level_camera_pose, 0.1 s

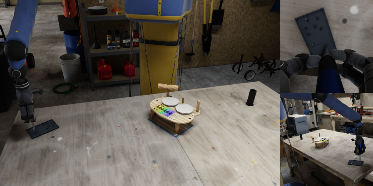R -556 691 945, 0 100 -2, 31 -2 -95, 14, tips 0 -21 158, 15 16 160, -15 16 160. Base. Camera 793, 0 50 87, 100 0 0
R361673486500600498531498405014t500500500i500500500m500500500 B500500500

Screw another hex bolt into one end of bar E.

R361673486501600497551497414001t500517489i500485492m500488495
